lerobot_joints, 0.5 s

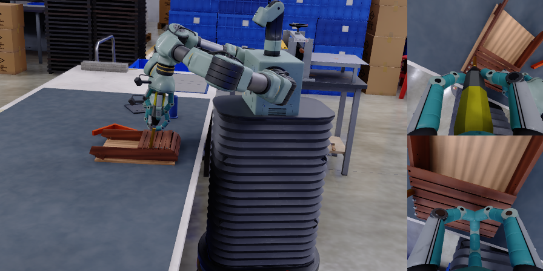R joints 110 0 -113 87 -88 75 -12, 474 90 74, 1 10 -99, -36 -93 -10, 0, tips 0 -7 132, 5 3 132, -6 3 131. L joints 114 50 -97 114 -112 105 -6, 471 229 183, 17 -6 -98, 80 -58 17, 26, tips 0 20 144, 11 -19 143, -22 0 143. Torso joints 218. Base. Camera 489 1777 652, -11 -94 -33, -99 10 5
{"right_j1.pos": 109.9, "right_j2.pos": 0.2, "right_j3.pos": -112.8, "right_j4.pos": 86.8, "right_j5.pos": -88.0, "right_j6.pos": 75.3, "right_j7.pos": -11.5, "right_grip.pos": 0, "right_thumb_x.pos": 0.0, "right_thumb_y.pos": -6.6, "right_thumb_z.pos": 131.7, "right_index_x.pos": 5.4, "right_index_y.pos": 2.8, "right_index_z.pos": 131.8, "right_middle_x.pos": -5.9, "right_middle_y.pos": 2.8, "right_middle_z.pos": 131.5, "left_j1.pos": 114.4, "left_j2.pos": 49.6, "left_j3.pos": -97.1, "left_j4.pos": 113.6, "left_j5.pos": -112.0, "left_j6.pos": 105.2, "left_j7.pos": -5.5, "left_grip.pos": 19, "left_thumb_x.pos": 0.0, "left_thumb_y.pos": 19.7, "left_thumb_z.pos": 143.7, "left_index_x.pos": 10.7, "left_index_y.pos": -19.4, "left_index_z.pos": 142.9, "left_middle_x.pos": -21.9, "left_middle_y.pos": -0.1, "left_middle_z.pos": 143.0, "t1.pos": 218.0, "forward.pos": 0.0, "left.pos": 0.0, "turn_left.pos": 0.0}

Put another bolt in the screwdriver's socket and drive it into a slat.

{"right_j1.pos": 109.8, "right_j2.pos": 0.2, "right_j3.pos": -112.9, "right_j4.pos": 86.8, "right_j5.pos": -88.0, "right_j6.pos": 75.3, "right_j7.pos": -11.7, "right_grip.pos": 0, "right_thumb_x.pos": 0.0, "right_thumb_y.pos": 0.4, "right_thumb_z.pos": 127.0, "right_index_x.pos": -3.6, "right_index_y.pos": -2.3, "right_index_z.pos": 124.0, "right_middle_x.pos": 4.1, "right_middle_y.pos": -2.2, "right_middle_z.pos": 123.6, "left_j1.pos": 109.6, "left_j2.pos": 66.7, "left_j3.pos": -90.7, "left_j4.pos": 135.4, "left_j5.pos": -120.7, "left_j6.pos": 90.8, "left_j7.pos": 8.5, "left_grip.pos": 8, "left_thumb_x.pos": 0.0, "left_thumb_y.pos": -3.1, "left_thumb_z.pos": 130.9, "left_index_x.pos": -12.3, "left_index_y.pos": 5.6, "left_index_z.pos": 122.9, "left_middle_x.pos": 11.1, "left_middle_y.pos": 7.0, "left_middle_z.pos": 124.0, "t1.pos": 218.0, "forward.pos": -0.1, "left.pos": 0.0, "turn_left.pos": 0.0}
